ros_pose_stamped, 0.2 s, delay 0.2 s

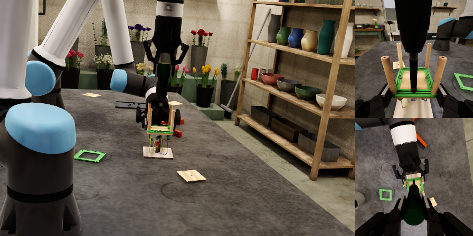R 393 9 252, 0 0 -100, 94 -35 0, 34. L 392 6 81, -17 -95 -25, -98 17 0, 74. Camera 67 -1169 439, 30 92 -26, 95 -28 10
right_pose: {position: {x: 0.3932, y: 0.0091, z: 0.2523}, orientation: {x: 0.823, y: 0.569, z: -0.002, w: 0.002}}
right_gripper: {position: 0.0342}
left_pose: {position: {x: 0.3919, y: 0.0056, z: 0.0809}, orientation: {x: 0.509, y: -0.607, z: 0.392, w: 0.468}}
left_gripper: {position: 0.0739}

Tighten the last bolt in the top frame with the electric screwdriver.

right_pose: {position: {x: 0.3930, y: 0.0090, z: 0.2529}, orientation: {x: 0.820, y: 0.572, z: -0.001, w: 0.002}}
right_gripper: {position: 0.0244}
left_pose: {position: {x: 0.3917, y: 0.0054, z: 0.0809}, orientation: {x: 0.509, y: -0.607, z: 0.393, w: 0.467}}
left_gripper: {position: 0.0644}
